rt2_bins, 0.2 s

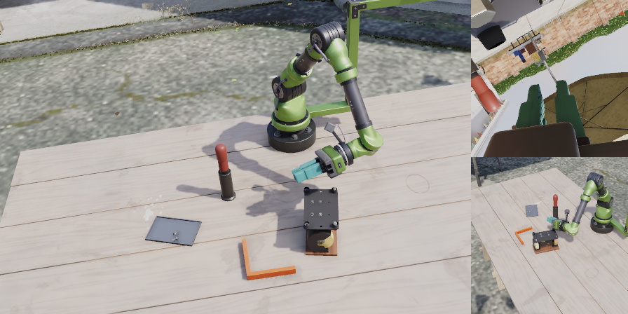R 392 -51 179, 17 -96 -21, 94 10 32, 16. Camera 1516 -245 1210, -77 2 -64, 11 99 -11

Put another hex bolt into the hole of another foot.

0 126 104 125 148 110 87 130
